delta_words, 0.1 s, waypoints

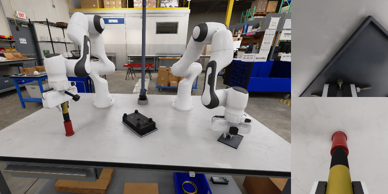R -455 312 686, 0 100 -1, -23 -1 -97, 30. L 478 471 650, 0 100 1, 99 0 -14, 5. Camera 487, 0 34 94, 100 -1 0

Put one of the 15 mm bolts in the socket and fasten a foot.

R away 1 ccw 1 close 29 L up 1 ccw 1 close 5
